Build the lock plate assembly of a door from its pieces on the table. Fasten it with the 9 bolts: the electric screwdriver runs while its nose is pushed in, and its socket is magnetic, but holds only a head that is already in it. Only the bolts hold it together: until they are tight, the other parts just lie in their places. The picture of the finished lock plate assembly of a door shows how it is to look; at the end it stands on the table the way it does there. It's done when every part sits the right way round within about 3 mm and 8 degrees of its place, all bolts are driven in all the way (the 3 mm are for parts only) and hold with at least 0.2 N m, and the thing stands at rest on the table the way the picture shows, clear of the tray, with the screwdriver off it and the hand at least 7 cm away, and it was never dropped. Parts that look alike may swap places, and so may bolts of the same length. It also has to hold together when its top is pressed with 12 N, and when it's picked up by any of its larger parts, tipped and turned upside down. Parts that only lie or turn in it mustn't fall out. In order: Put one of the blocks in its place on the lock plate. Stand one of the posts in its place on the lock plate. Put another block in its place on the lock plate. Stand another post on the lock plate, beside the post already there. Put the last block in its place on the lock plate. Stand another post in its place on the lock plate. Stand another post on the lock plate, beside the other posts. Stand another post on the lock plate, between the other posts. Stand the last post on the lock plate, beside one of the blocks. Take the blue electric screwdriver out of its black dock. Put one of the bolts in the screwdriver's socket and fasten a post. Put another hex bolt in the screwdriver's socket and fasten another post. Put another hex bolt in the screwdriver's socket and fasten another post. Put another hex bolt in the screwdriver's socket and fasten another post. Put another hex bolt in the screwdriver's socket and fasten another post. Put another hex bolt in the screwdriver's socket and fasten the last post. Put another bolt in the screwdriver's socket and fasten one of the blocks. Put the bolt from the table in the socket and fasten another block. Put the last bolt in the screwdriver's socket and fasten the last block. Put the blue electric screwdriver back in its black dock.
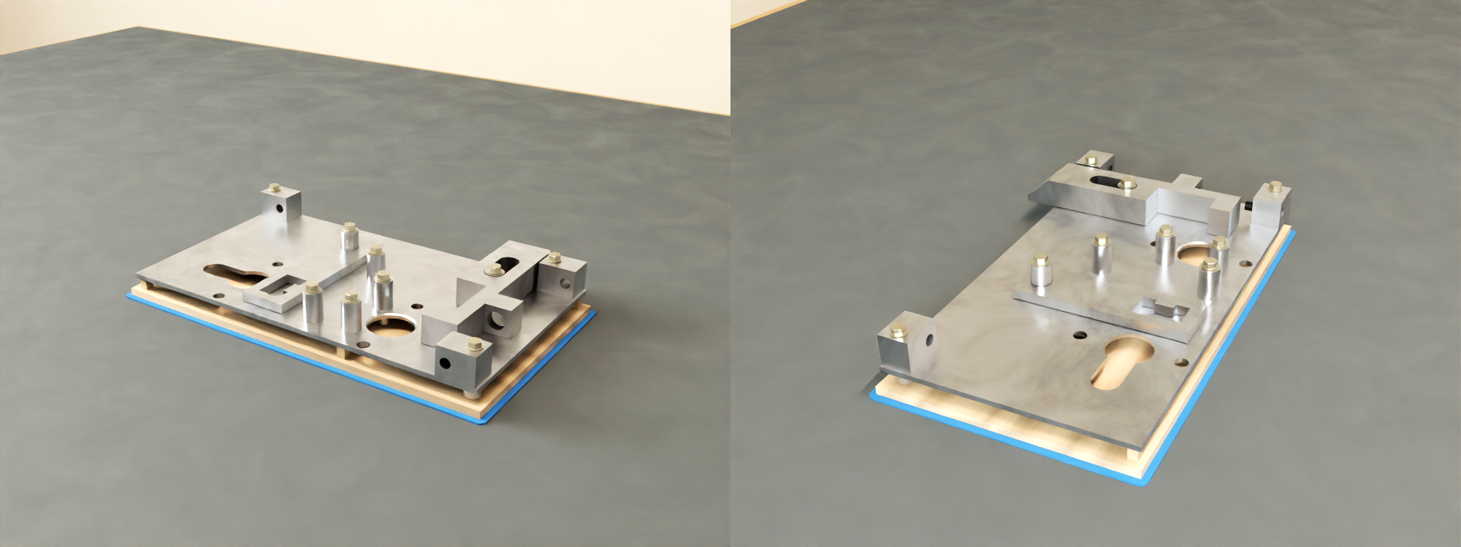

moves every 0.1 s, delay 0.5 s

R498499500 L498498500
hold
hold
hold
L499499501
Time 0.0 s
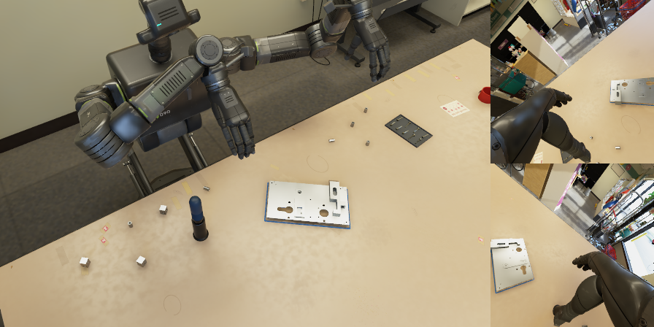C550 R498678421500600500555500416096t515488623i521606624m504606625r487607622l472604602e424658398 L587672485499600501446499584096t515512623i521394624m504394625r487393622l472396602e566689545

hold
R499499501
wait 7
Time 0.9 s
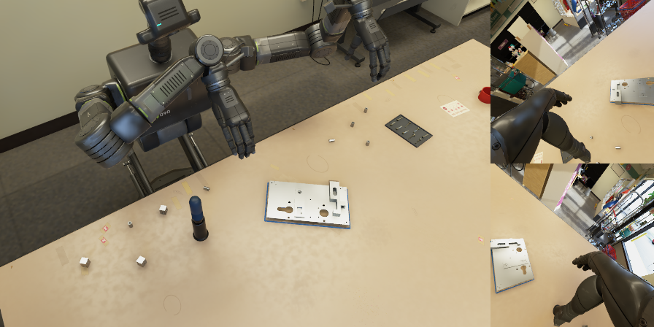C550 R498678421500600500555500416096t515488623i521606624m504606625r487607622l472604602e424658398 L587672485499600501446499584096t515512623i521394624m504394625r487393622l472396602e566689545

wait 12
Rm500498500
Ri498500500m500481499r500489501l500498501
Ri496500500m500456485r500458494l502476507
Ri495500500m502445462r502437467l506446496
Rm502459456r503449447l507439468
Ri498500500m502482469r502476456l505461455
Rl501489465
Rm500499494r500500496l500501484
Rm500500495r500500498l500501494
Rr500501496l501500497
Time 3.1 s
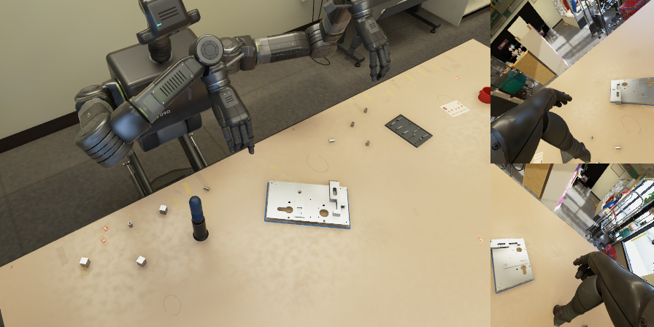C550 R498678421500600500555500416080t515488623i517606624m504561609r488563614l474577609e424658398 L587672485499600501446499584096t515512623i521394624m504394625r487393622l472396602e566689545

hold
Rr500500498
Rr500500499
hold
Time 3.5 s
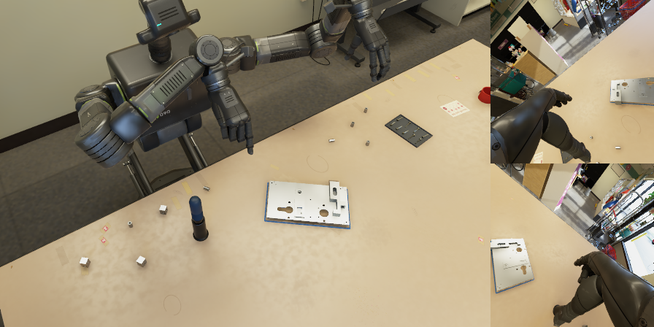C550 R498678421500600500555500416072t515488623i516605624m506543577r490539570l478539562e424658398 L587672485499600501446499584096t515512623i521394624m504394625r487393622l472396602e566689545

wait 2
B499504500
B496514500
B492527500
B489538500
B487547500
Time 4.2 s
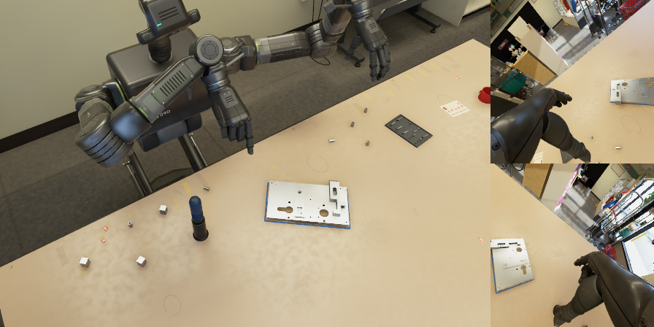C550 R498678421500600500555500416072t515488623i516605624m506544574r490540566l479539560e424658398 L587672485499600501446499584096t515512623i521394624m504394625r487393622l472396602e566689545

B485552500
B485554500
B486552500
B487546500
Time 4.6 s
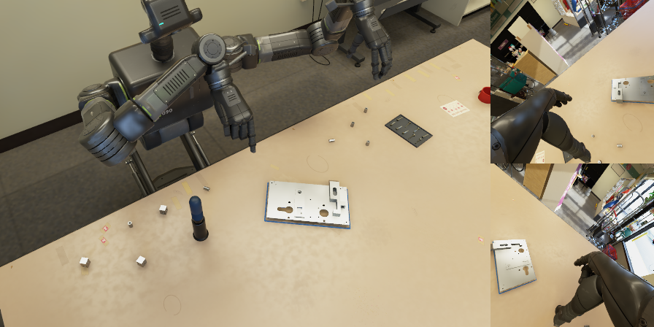C550 R503678426501600500555500416072t515488623i515605624m506544574r490540566l479539560e431658406 L591672490500600501446499584096t515512623i521394624m504394625r487393622l472396602e573689554

B489537500
B493526500
B497513500
hold
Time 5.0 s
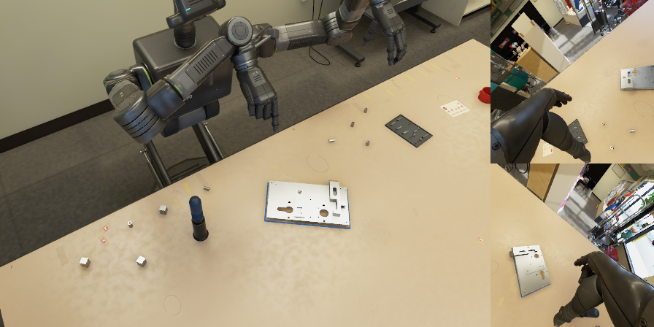C550 R519678445500600500555500416072t515488623i516605624m506544574r490540566l479539560e446658423 L607672509499600500446499584096t515512623i521394624m504394625r487393622l472396602e588689571

hold
hold
hold
hold
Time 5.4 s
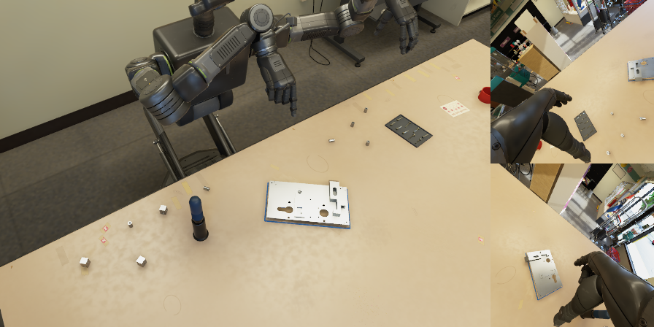C550 R529678456500600500555500416072t515488623i516605624m506544574r490540566l479539560e454658432 L617672520499600500446499584096t515512623i521394624m504394625r487393622l472396602e597689579

hold
hold
hold
hold
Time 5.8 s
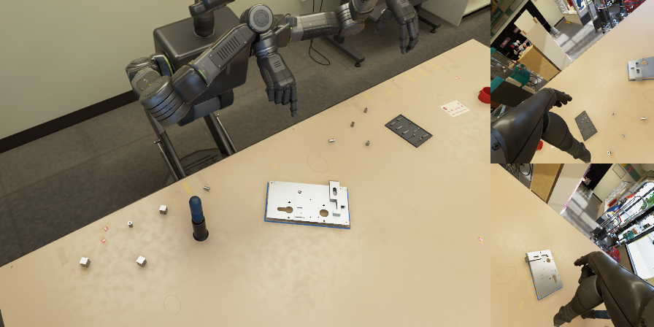C550 R528678454500600500555500416072t515488623i515605624m506544574r490540566l479539560e454658432 L616672519500600501446499584096t515512623i521394624m504394625r487393622l472396602e596689579

hold
hold
hold
hold
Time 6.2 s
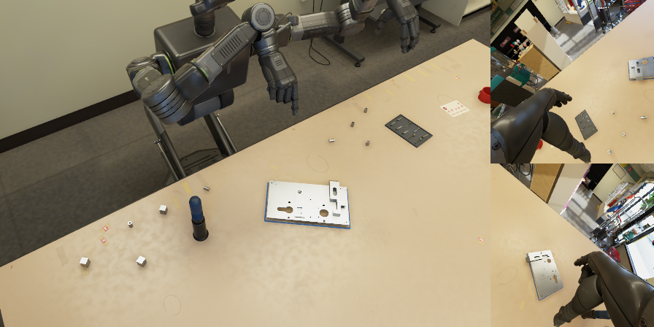C550 R528678455500600500555500416072t515488623i516605624m506544574r490540566l479539560e454658432 L617672520499600501446499584096t515512623i521394624m504394625r487393622l472396602e596689580

hold
hold
hold
hold
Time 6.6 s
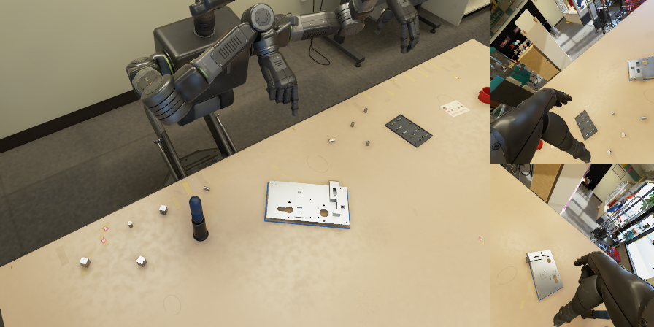C550 R528678455500600500555500416072t515488623i516605624m506544574r490540566l479539560e454658432 L617672520499600501446499584096t515512623i521394624m504394625r487393622l472396602e596689580

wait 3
R498500500501500500500
R498503500504500500500
R497507500507500500500e496506496
R496510500510499500500 Le500500501
R495512500513499500500e492510492
R495512502516500500500e490511491
R493516504520500500500e488516489
R493516504523501499500e485519488
R492515504526502499500e482521487 Le500502498
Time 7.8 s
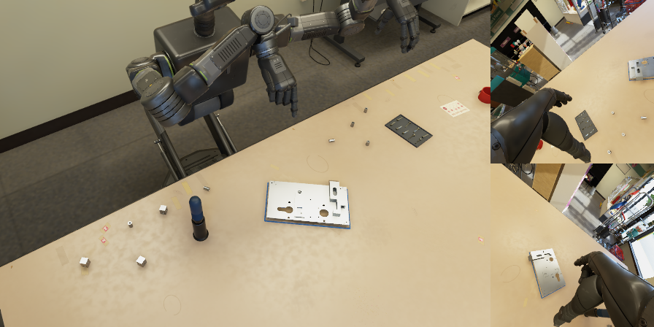C550 R528681456500600507555506417072t515488623i516605624m506544574r490540566l479539560e452661430 L617672520499600501446499584096t515512623i521394624m504394625r487393622l472396602e597690579

R491513505529503499500e480523488
R491511506532504498500e477526487
R490507505535506497500e473528488 Le500501500
R490503503537508497500e471530490
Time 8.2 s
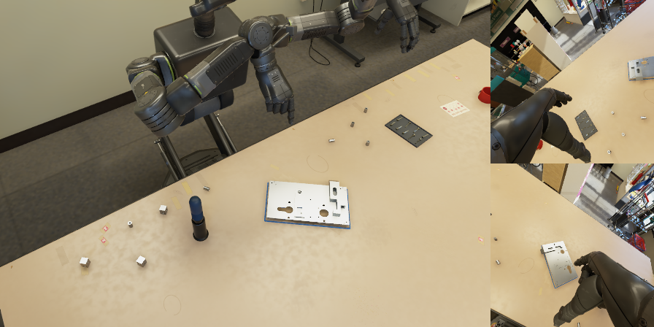C550 R526686457500596528556523420072t515488623i515605624m506544574r490540566l479539560e449664427 L617672520499600500446499584096t515512623i521394624m504394625r487393622l472396602e596689580

R490495500540510497500e468528493
R490493494542513497500e466531494
R491489485544516497500e463532497
R491486475545518498500e461531500
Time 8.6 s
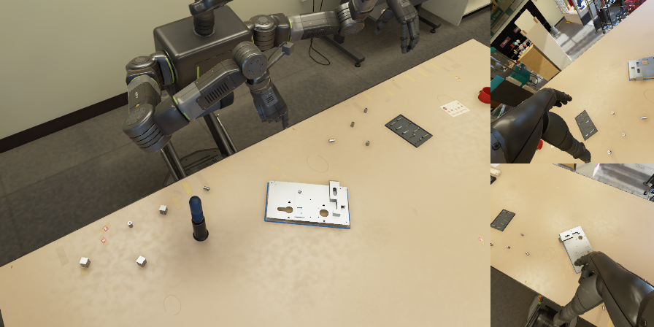C550 R524691461504577564553553434072t515488623i515606624m506544574r490540566l479539560e440674422 L617672520499600500446499584096t515512623i521394624m504394625r487393622l472396602e596689579

R490484464547521498500e458529504
R488485452548524499500e456528507
R485487440549526500500e455524511
R482492429550528501500e455520514
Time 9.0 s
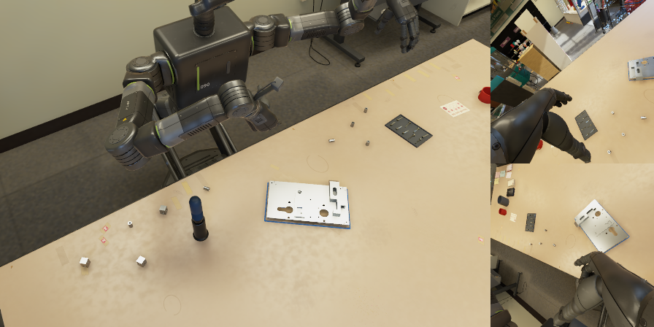C550 R520688461521522595548582470072t515488623i515606624m506544574r490540566l479539560e422690418 L617672520499600501446499584096t515512623i521394624m504394625r487393622l472396602e596689580

R477498421550529502500
R471504415551529502500e459511517
R465509413553529502500
R459512415555528502500
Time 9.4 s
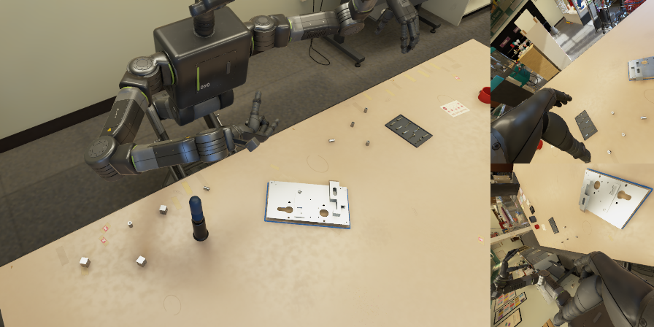C550 R517680443550459577548586515072t515488623i515606624m506544574r490540566l479539560e404701421 L617672520499600501446499584096t515512623i521394624m504394625r487393622l472396602e596689580

R455515422556525500500e468498518
R453517430557523497500
R453519440557520494500
R455519452557517491500
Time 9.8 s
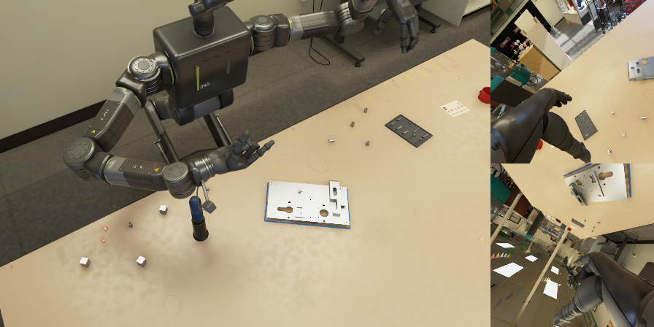C550 R508679407570429506560563549072t515488623i515606624m506544574r490540566l479539560e387706428 L617672520499600501446499584096t515512623i521394624m504394625r487393622l472396602e596689580

R457520464557515489500
R460521476556514487500
R465521487555513486500
R468523496554512485500e487492511
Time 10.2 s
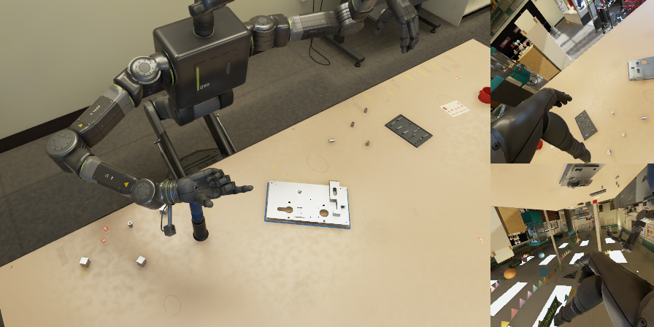C550 R489687372558456431580516558072t515488623i515606624m506544574r490540566l479539560e375704435 L616672520499600501446499584096t515512623i521394624m504394625r487393622l472396602e596689580

R471522504551512486500
R473525511550512488500
R473522515546512491500
R474522518541511495500
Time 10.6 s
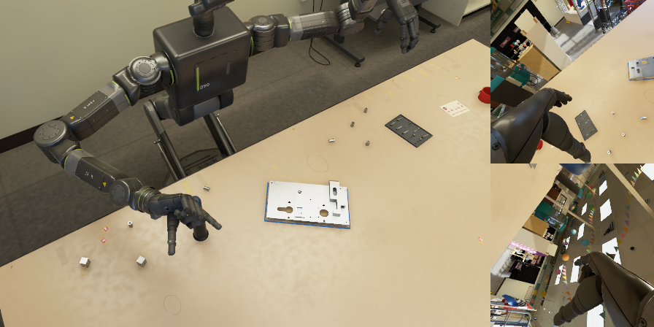C550 R471699357538518409588463529072t515488623i515606624m506544574r490540566l479539560e368699440 L616672519499600501446499584096t515512623i521394624m504394625r487393622l472396602e596689580

R474520517534510500500
R474520515528508504500
R474519513522506507500
R474517511517505509500
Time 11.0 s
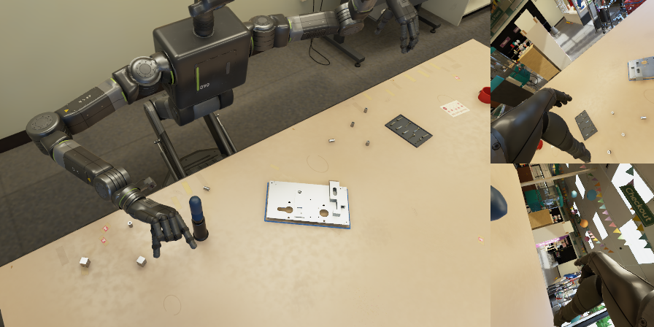C550 R460710359533566432581443484072t515488623i515606624m506544574r490540566l479539560e364698444 L616672519499600501446499584096t515512623i521394624m504394625r487393622l472396602e596689580

R474515510514504510500
R476513508511502510500
R478511507509501510500
R480509506508501509500
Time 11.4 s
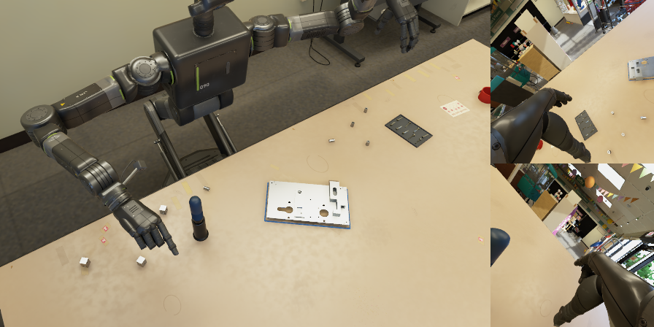C550 R449720368527591469574460446072t515488623i515606624m506544574r490540566l479539560e360694447 L616672520499600501446499584096t515512623i521394624m504394625r487393622l472396602e596689580

R483506505506501507500
R487504504505500506500
R490503504503500505500
R494502503502500503500
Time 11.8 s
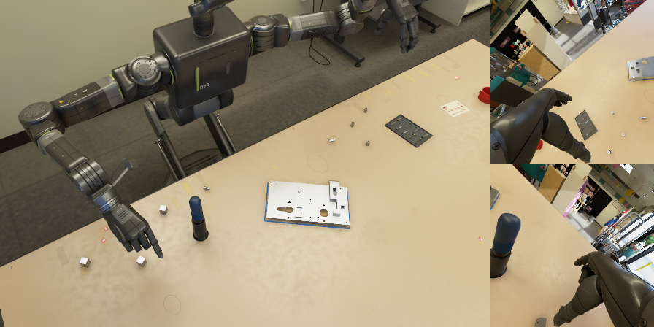C550 R437728373511599490574485435072t515488623i515606624m506544574r490540566l479539560e359693449 L616672520499600501446499584096t515512623i521394624m504394625r487393622l472396602e596689580

hold
hold
hold
hold
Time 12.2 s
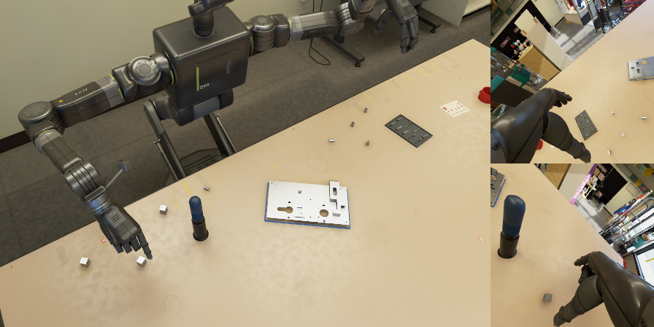C550 R430731375501600499575498433072t515488623i515606624m506544574r490540566l479539560e359693449 L616672520499600501446499584096t515512623i521394624m504394625r487393622l472396602e596689580

hold
hold
hold
hold
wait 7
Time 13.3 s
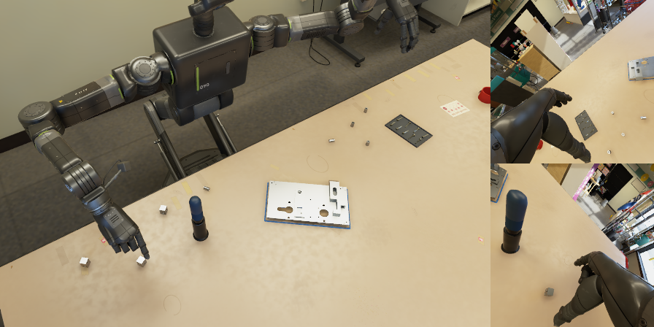C550 R429732375500600500575500433072t515488623i515606624m506544574r490540566l479539560e359693449 L616672520499600501446499584096t515512623i521394624m504394625r487393622l472396602e596689580

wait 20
R498499499499500501500t500504501i500497501
R492499495497500503500t500509501i500491501
R486500490494500506500t500511501i500489501
R481501487490500509500t500512500i500488499
R479503486487500511500t500511495i500487490
R479505487486500512500t500512489i500486484
R481507488486500513500t501512484i501489485
R482509488486500513500t501509487i501490492
R482511488486499513500t501510492i501490497
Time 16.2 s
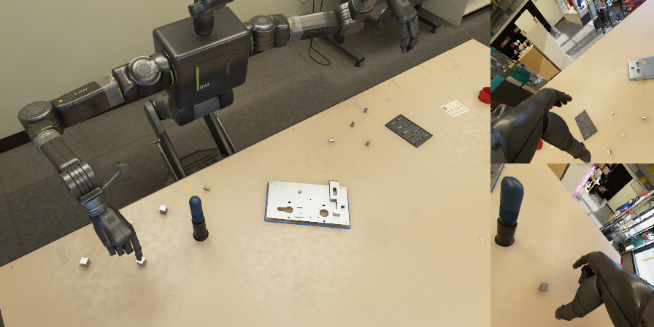C550 R424732372494600494574501433056t515498624i516595625m506544574r490540566l479539560e359693449 L616672520499600501446499584096t515512623i521394624m504394625r487393622l472396602e596689580

R481514487486499512500t501510497i501494499
R480519487486500512500t500506499i500495500
R479523486487500511500t500502499i500496500
R480525486489500509500
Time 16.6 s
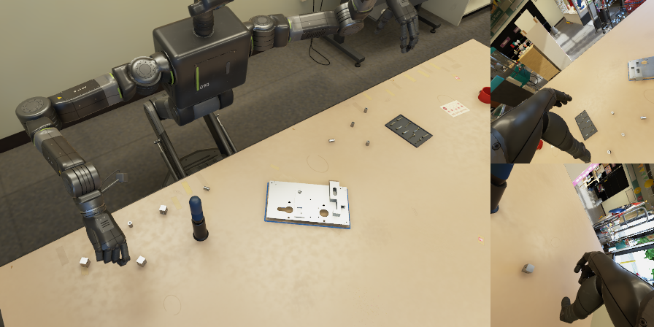C550 R414735365474592472574501433030t516515610i516576608m506544574r490540566l479539560e357691452 L616672520499600501446499584096t515512623i521394624m504394625r487393622l472396602e596689580

R481526488492500506500t500501500
R484523490496500504500t500503500
R488518492498500502500t500501500i500499500
R492513494t501504499i501495498m500500499r500501499l500500499
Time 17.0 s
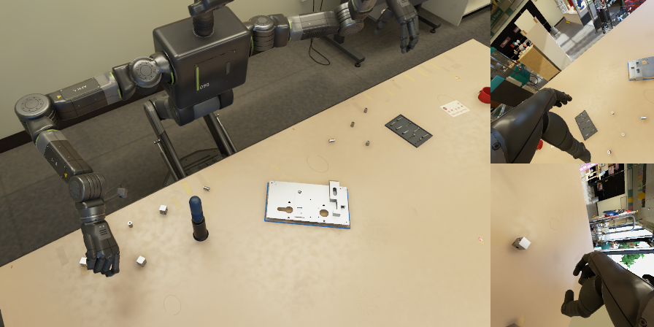C550 R405742358459579455575501434017t517524606i517568608m506544574r490540566l479539560e356690453 L616672520499600501446499584096t515512623i521394624m504394625r487393622l472396602e596689580

R495507498t501507498i502492497m500500497r500500497l500500497
R498501500t500500501i500501500m500500499r500500499l500500499
Rt500499501m500500502r500500501l500500501
Rm500500502
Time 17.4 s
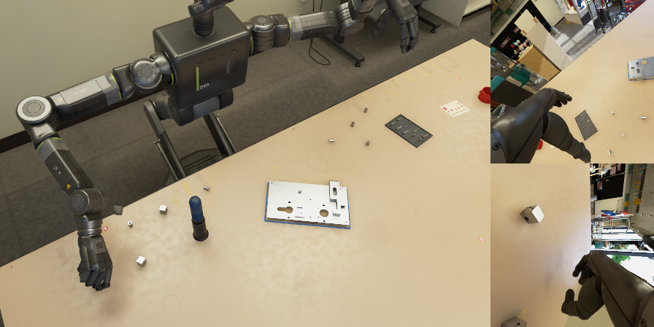C550 R399751354454573450575501434015t517525606i517567608m506543574r490540566l479539560e356691453 L616672520499600501446499584096t515512623i521394624m504394625r487393622l472396602e596689580

hold
hold
hold
hold
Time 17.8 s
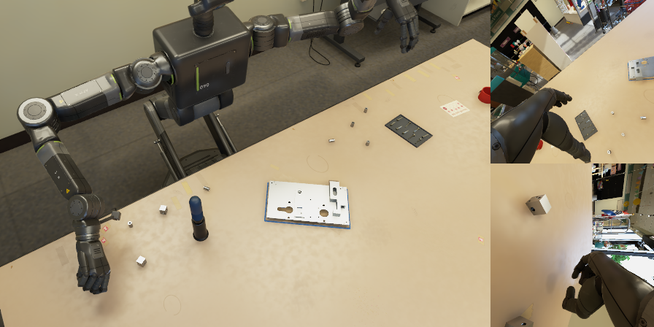C550 R397754353454573449575500434011t517528606i518565607m506543573r490540565l479539559e356692452 L616672520499600501446499584096t515512623i521394624m504394625r487393622l472396602e596689580

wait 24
R498499501500502500500
R492498502501507499500
R487497503501513499500
R484497503501517498500
R484498503502519497500
R485498503502519497500
R486498503502519498500
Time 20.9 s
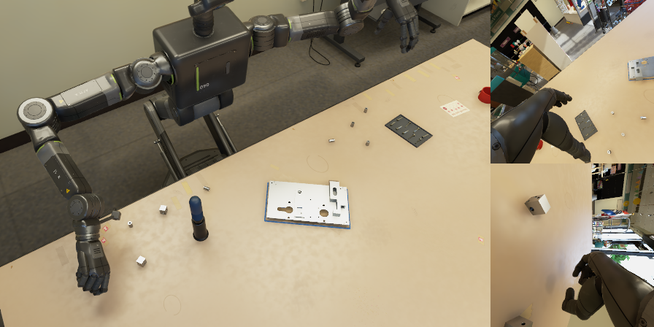C550 R397754353453573450573500432012t517527606i518566607m506543574r490540566l478539560e356692452 L616672520499600501446499584096t515512623i521394624m504394625r487393622l472396602e596689580

R487498503501520498500
R488499503501520497500
R488498503501519497500
R488498503501519498500
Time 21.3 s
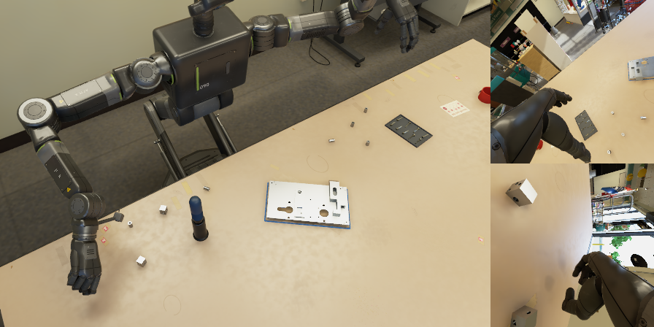C550 R391754354446576462557500418012t517527606i518566607m506543574r490540566l478539560e357693452 L616672520499600501446499584096t515512623i521394624m504394625r487393622l472396602e596689580

R488499503501520498500
R489500503500520497500
R489500503500519497500
R489501504500519497500
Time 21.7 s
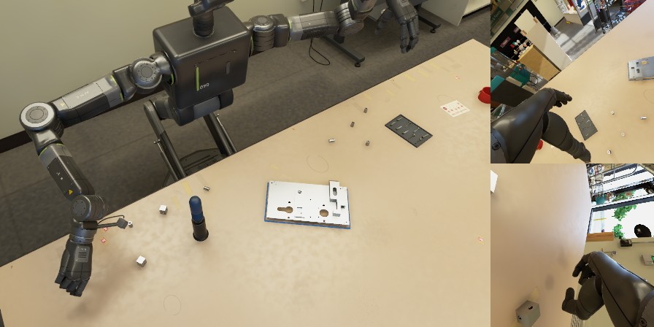C550 R384754356441579482529500404012t517527606i518566607m506543574r490540566l478539560e359696449 L616672519499600501446499584096t515512623i521394624m504394625r487393622l472396602e596689580

R488501504500520497500
R488502504499519497500
R486502504499519497500
R484504505499519498500
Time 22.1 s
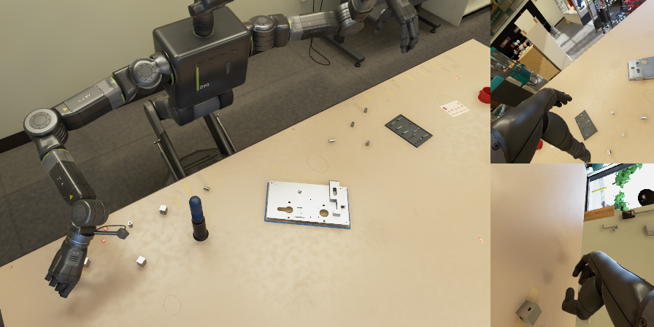C550 R379754358442582500500500400012t517527606i518566607m506543574r490540566l478539560e362699446 L616672519499600501446499584096t515512623i521394624m504394625r487393622l472396602e596689580

R480506505499518498500
R479508505499514498500
R481508505499508499500
R485506504500504500500
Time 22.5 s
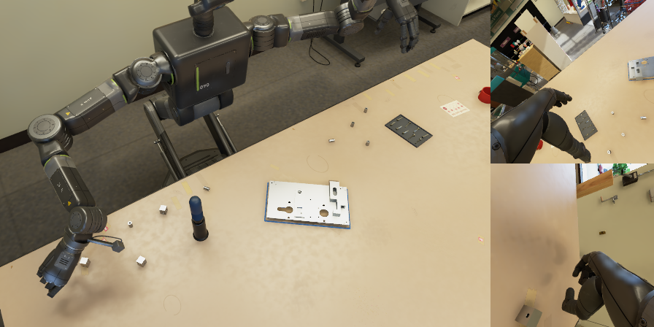C550 R375755359448584513476500403012t517527606i518566607m506543574r490540566l478539560e364701444 L616672519499600501446499584096t515512623i521394624m504394625r487393622l472396602e596689580

R492503503
hold
hold
hold
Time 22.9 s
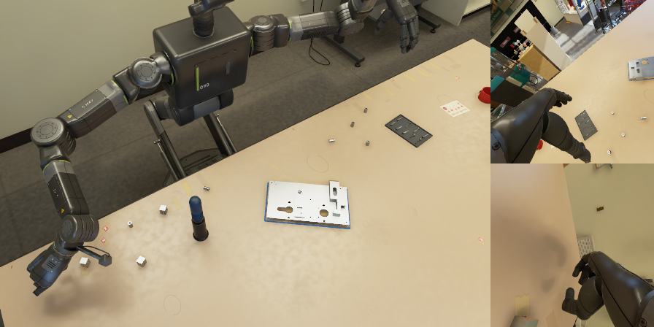C550 R367758361456586524452500412012t517527606i518566607m506543574r490540566l478539560e366703442 L616672519499600501446499584096t515512623i521394624m504394625r487393622l472396602e596689580

hold
hold
hold
hold
